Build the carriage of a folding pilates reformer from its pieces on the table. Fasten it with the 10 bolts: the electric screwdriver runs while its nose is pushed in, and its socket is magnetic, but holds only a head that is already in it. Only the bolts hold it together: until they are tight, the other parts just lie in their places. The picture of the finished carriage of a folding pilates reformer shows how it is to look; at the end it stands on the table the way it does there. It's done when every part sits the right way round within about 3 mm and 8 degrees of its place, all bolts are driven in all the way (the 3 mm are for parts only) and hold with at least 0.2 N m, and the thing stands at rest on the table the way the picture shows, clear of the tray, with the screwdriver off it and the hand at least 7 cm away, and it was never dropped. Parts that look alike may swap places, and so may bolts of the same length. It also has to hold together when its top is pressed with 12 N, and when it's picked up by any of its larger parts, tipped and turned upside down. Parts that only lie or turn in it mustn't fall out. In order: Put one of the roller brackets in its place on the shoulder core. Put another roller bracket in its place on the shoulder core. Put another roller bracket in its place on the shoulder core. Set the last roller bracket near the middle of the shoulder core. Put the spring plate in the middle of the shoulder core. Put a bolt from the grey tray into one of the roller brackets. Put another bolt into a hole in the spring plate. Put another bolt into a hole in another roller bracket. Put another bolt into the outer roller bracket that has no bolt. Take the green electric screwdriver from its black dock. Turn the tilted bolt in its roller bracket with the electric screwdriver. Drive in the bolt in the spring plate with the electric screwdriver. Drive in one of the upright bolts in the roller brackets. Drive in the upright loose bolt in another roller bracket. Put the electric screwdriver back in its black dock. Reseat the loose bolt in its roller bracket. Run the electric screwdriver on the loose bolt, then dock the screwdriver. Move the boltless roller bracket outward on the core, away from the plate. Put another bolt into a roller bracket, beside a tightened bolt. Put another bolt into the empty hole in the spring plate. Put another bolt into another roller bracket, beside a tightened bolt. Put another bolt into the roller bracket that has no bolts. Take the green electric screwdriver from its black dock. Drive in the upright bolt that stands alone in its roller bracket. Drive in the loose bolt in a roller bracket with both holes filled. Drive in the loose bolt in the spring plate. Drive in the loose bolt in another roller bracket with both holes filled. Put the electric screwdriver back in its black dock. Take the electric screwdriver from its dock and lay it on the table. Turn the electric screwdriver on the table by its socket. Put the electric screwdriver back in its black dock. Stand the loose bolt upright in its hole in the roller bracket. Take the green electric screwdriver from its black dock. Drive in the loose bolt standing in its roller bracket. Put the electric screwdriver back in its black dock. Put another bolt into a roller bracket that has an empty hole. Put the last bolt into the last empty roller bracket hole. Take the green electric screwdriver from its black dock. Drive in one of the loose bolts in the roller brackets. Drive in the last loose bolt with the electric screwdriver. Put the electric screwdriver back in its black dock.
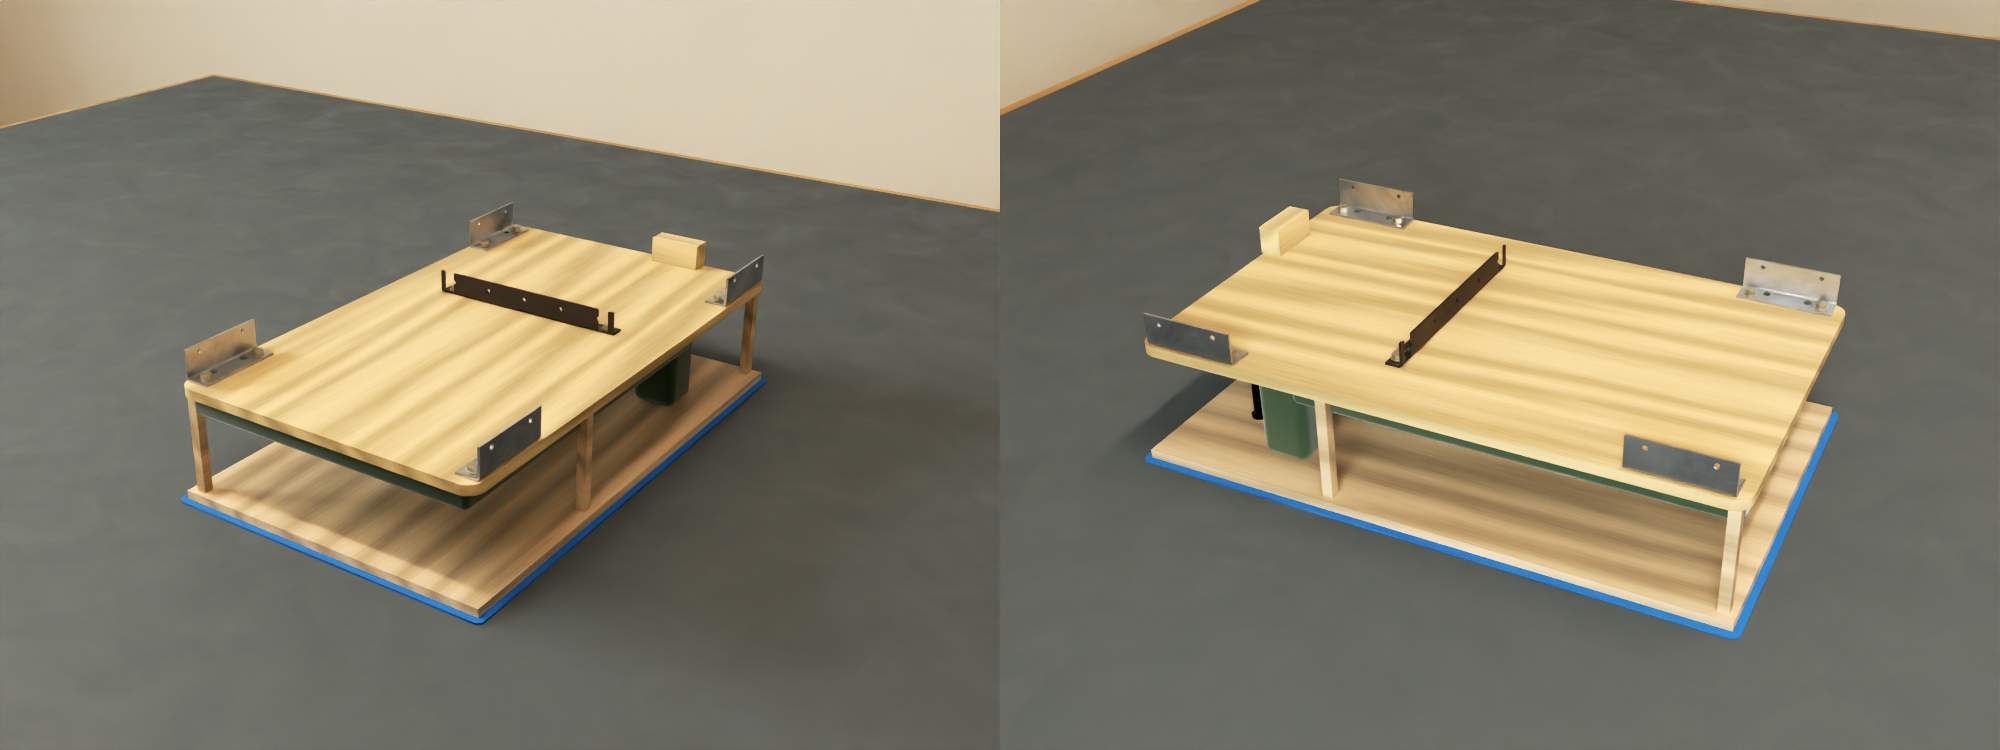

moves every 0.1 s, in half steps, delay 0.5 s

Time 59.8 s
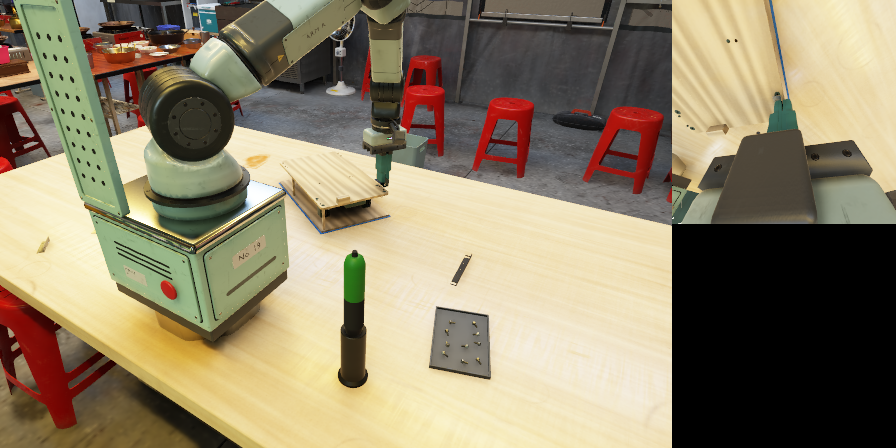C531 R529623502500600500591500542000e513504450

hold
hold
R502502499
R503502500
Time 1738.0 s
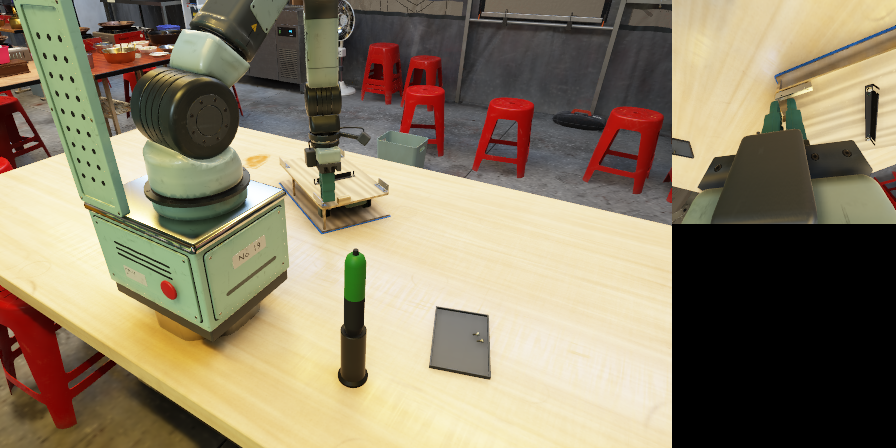C531 R495623480503600494478506597011e488487460

hold
R498500501
hold
hold
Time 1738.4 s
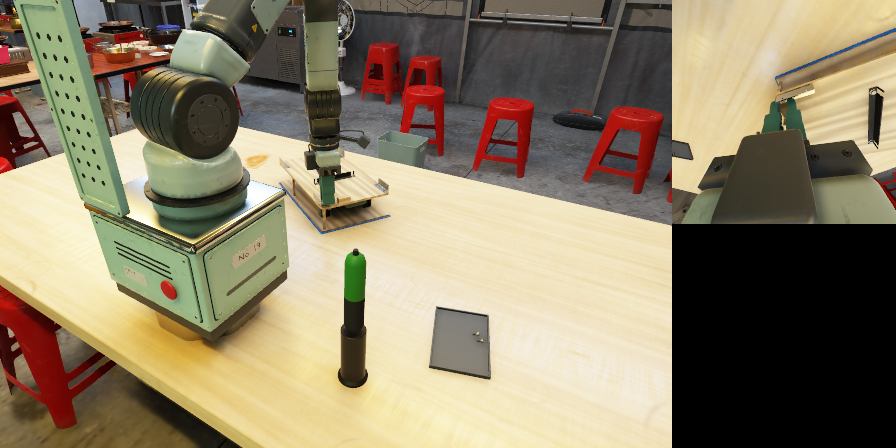C531 R495625479503600494478506597011e488488461

hold
hold
hold
hold
hold
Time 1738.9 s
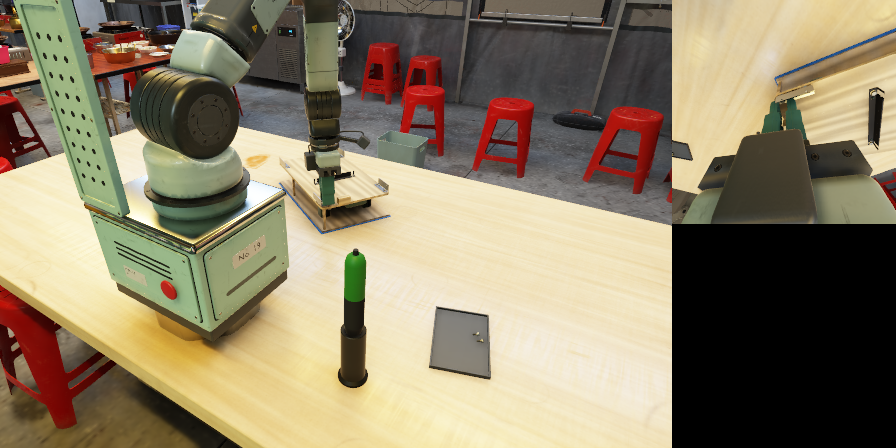C531 R495625479503600494478506597011e488488461

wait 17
R501500502500500500489
hold
hold
hold
R500500500
hold
hold
hold
hold
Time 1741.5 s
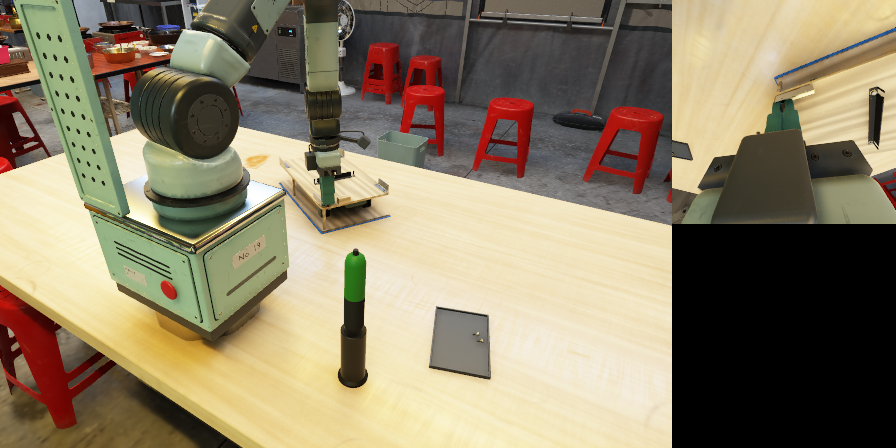C531 R495625480503600494478506597004e488488461

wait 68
R500500500500496500500
R498500501500490500500
R498500501498488501500
R500500503498486501500
R501500502500484500500
R501500502500486500500
R498500501500486500500
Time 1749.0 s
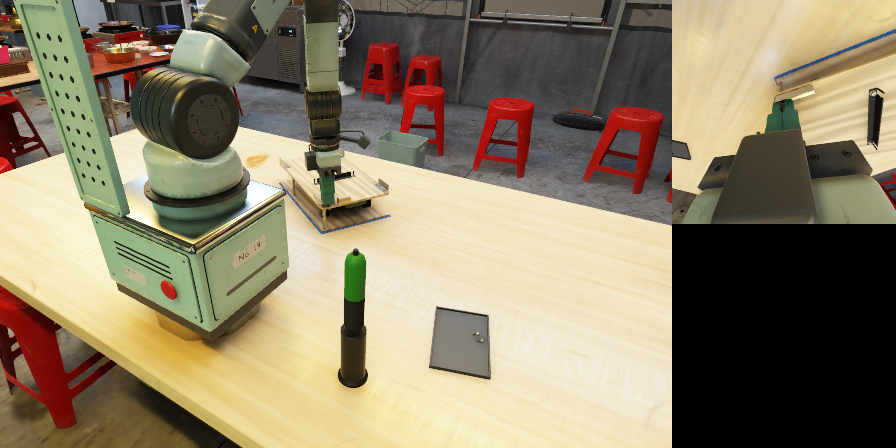C531 R495625480503600494474506596004e488488461

R498500501500484500500
R498500501500488500500
R500500500500494500500
R500500500
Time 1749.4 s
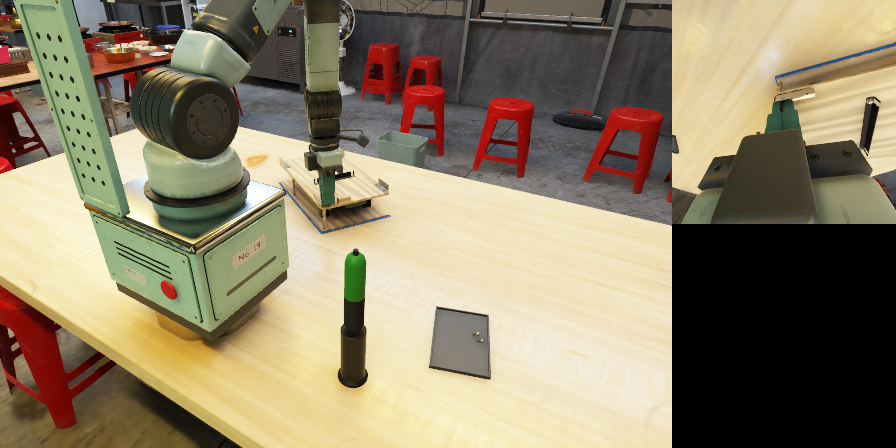C531 R495625480503600494465507593005e489488461

hold
hold
hold
hold
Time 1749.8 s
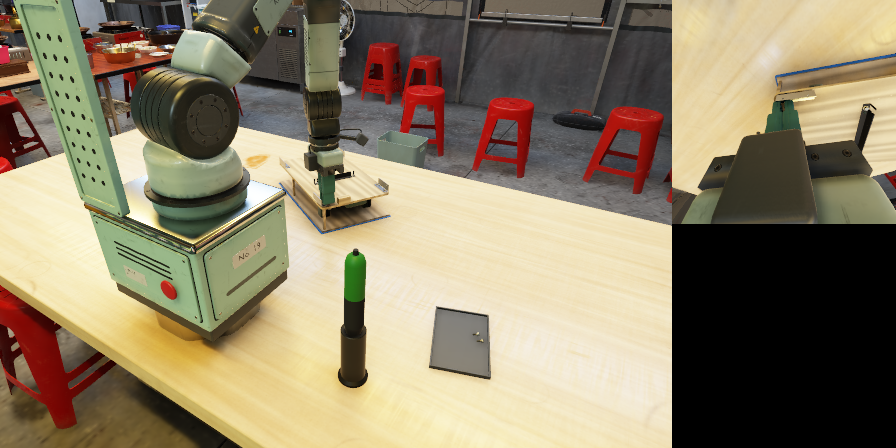C531 R495625480503600494458507591004e489488460

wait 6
R500500500500496500500
R500500500500490500500
R498500501500486500500
R498500501498486501500
R498500501498486501500
R500500500500484500500
R498500501500484500500
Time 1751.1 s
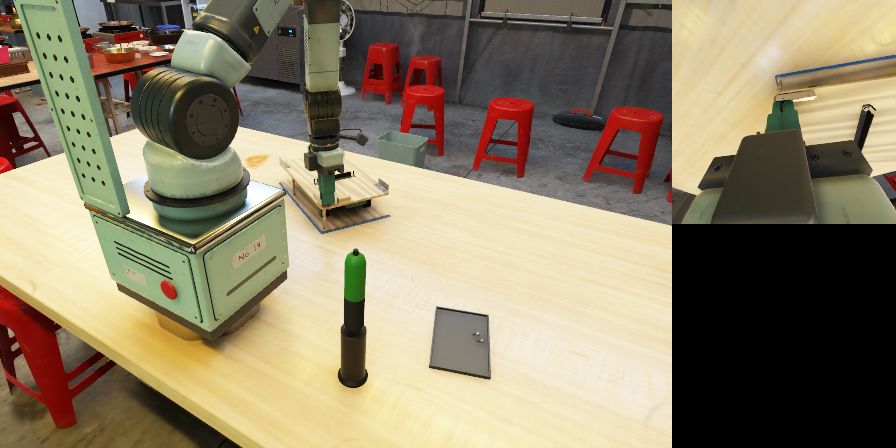C531 R495625480503600494457507590004e490488460

R498500501500484500500
R498500501500488500500
hold
hold
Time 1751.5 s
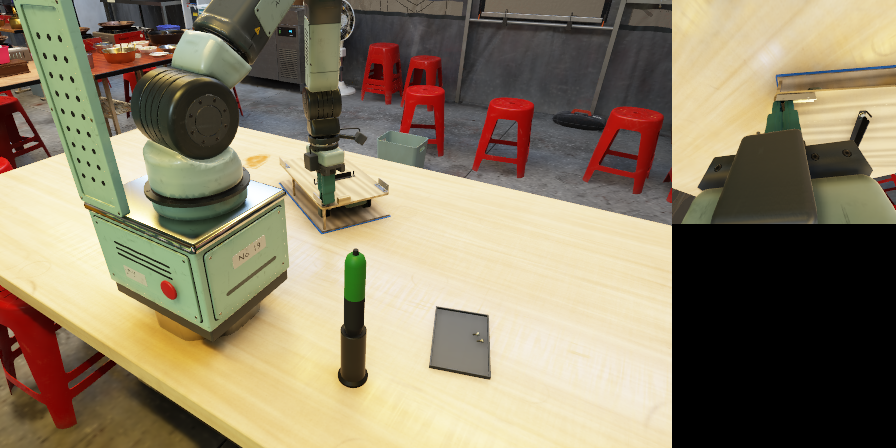C531 R495625480504600493448508585004e490489460

hold
hold
hold
hold
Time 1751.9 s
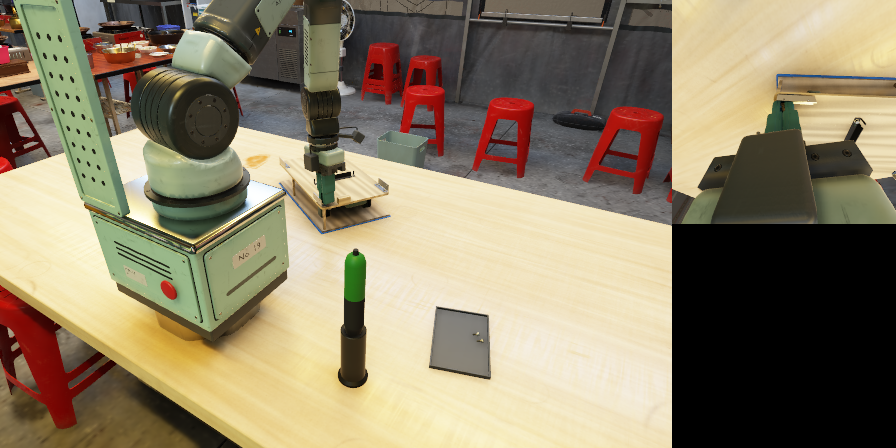C531 R494625481504600494440508580005e491489460

hold
hold
hold
hold
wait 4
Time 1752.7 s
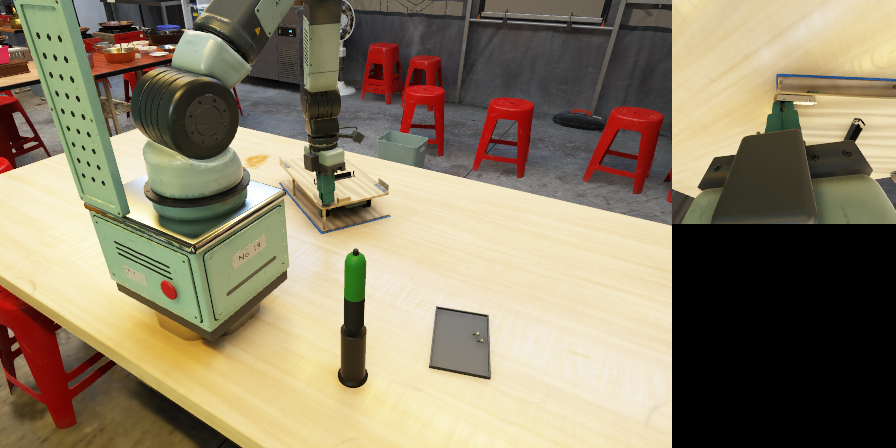C531 R494625481504600494440508580005e490489460

hold
hold
hold
hold
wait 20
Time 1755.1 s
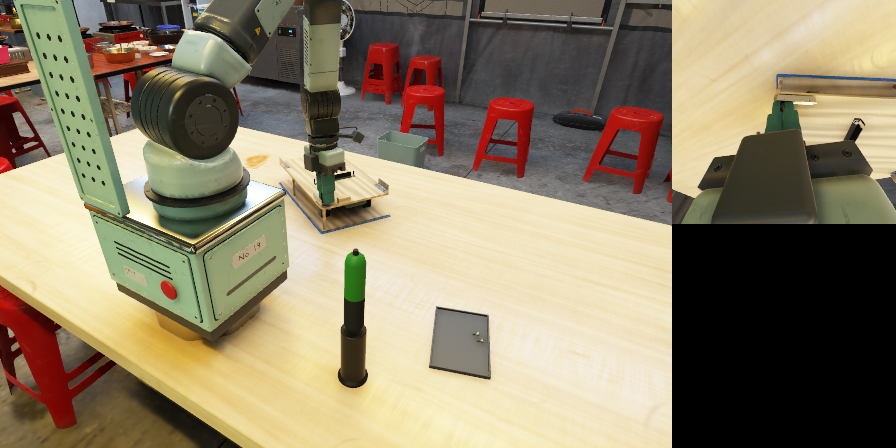C531 R494625481504600494440508580005e491489460

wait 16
R500500500500500500514
R500500500500500500510
hold
hold
R500500500500500500509
R500498500
R500496500500500500511
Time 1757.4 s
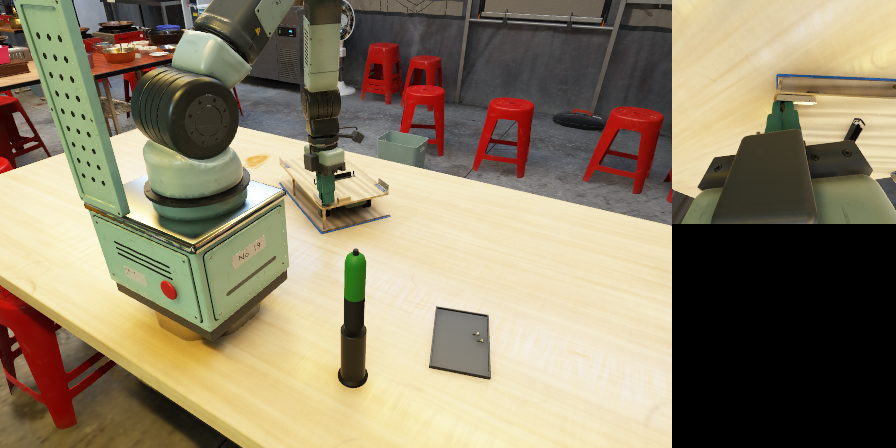C531 R494625481504600493440508580016e491489460

R502494499503500500500
R504490499507502502500
R503492497514506507500
R500496497520508511500
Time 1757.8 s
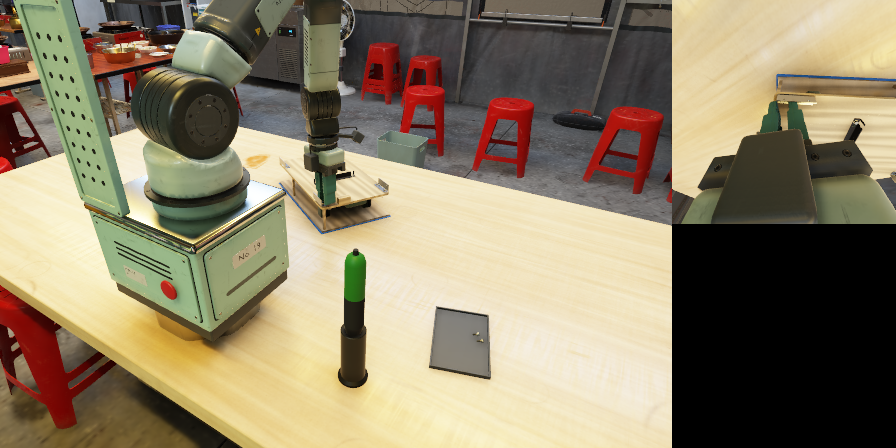C531 R494625481504600493440508580023e491489460

R502500493526512515500
R503500495530512516500
R502502496530512516500
R502502496530512516500
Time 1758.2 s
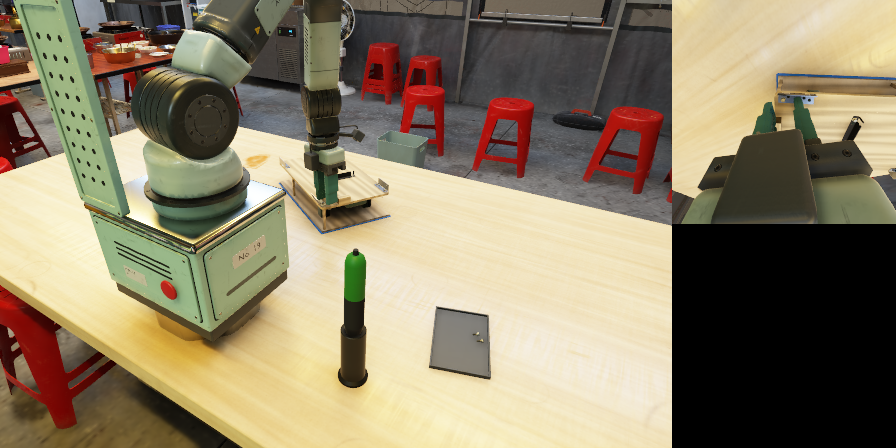C531 R495624481503600497441504581028e492487457

R502502496529512518500
R500502494530512519500
R500504497524510516500
R499506496519506513500
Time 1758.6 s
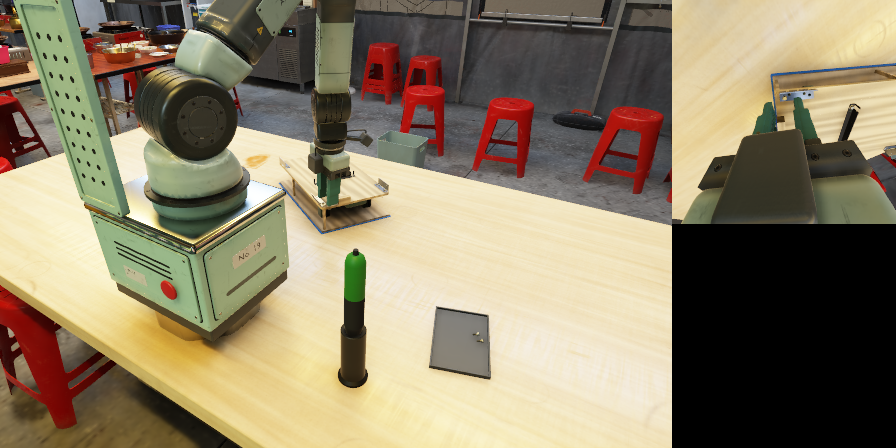C531 R495623479493598516448483584028e500487448

R499506498
R499506498503502503500
hold
R500502500
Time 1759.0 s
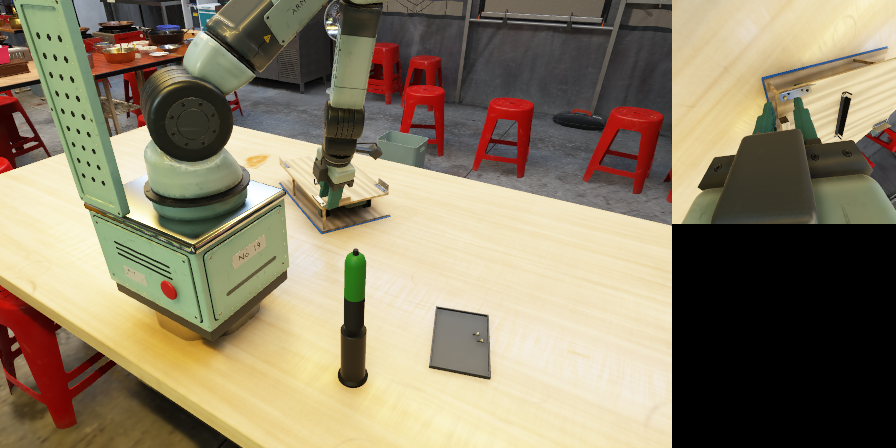C531 R495624479483592537459460582028e512492436

hold
hold
hold
hold
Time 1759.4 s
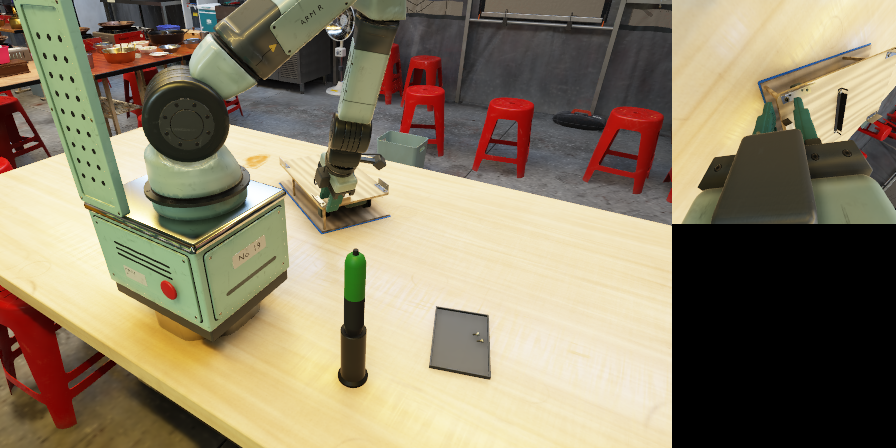C531 R495625478480588542463453580028e515495433

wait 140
R500502503
hold
R498504501
R498504501
R498504504
R500504503
R498504501
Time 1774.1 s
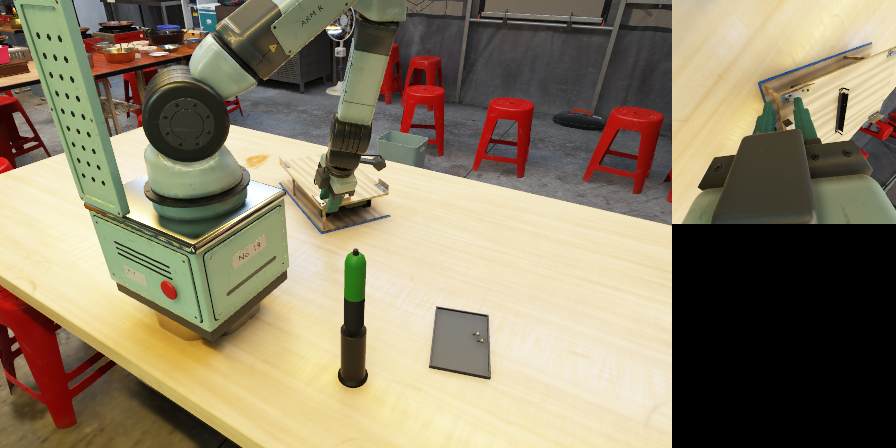C531 R495626479480589542463453580028e515495434

R498504501
hold
R501504502
hold
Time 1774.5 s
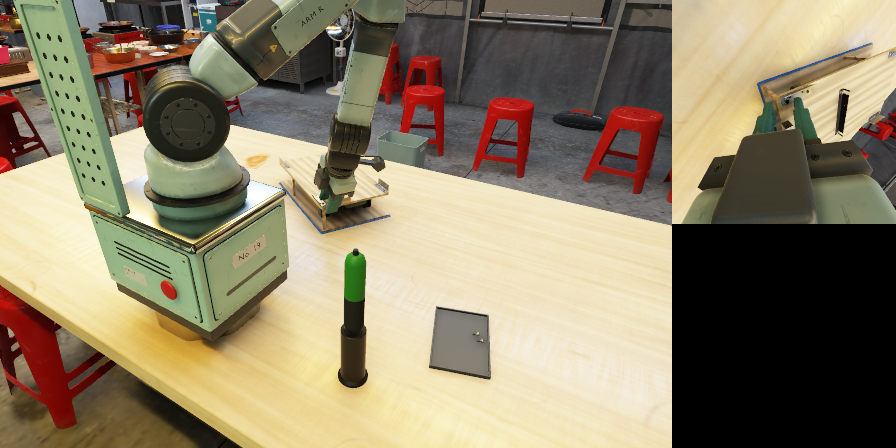C531 R495626479480589542463453580028e515496435

R498502501
hold
hold
hold
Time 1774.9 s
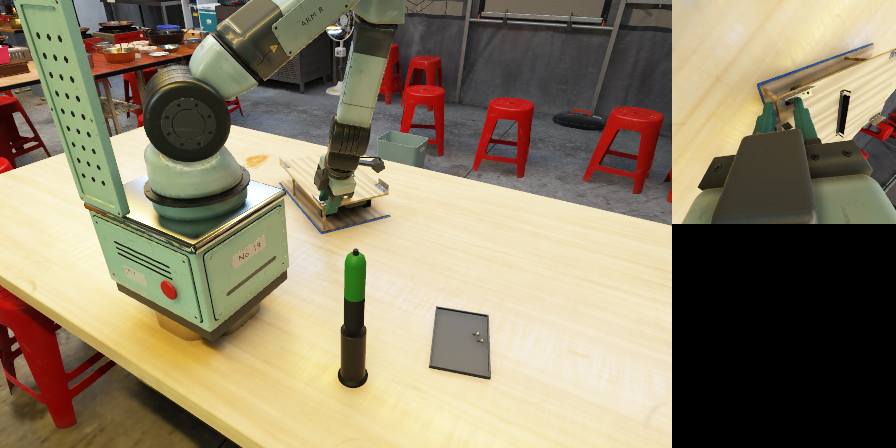C531 R495627479480589542463454580028e515496436

hold
hold
hold
hold
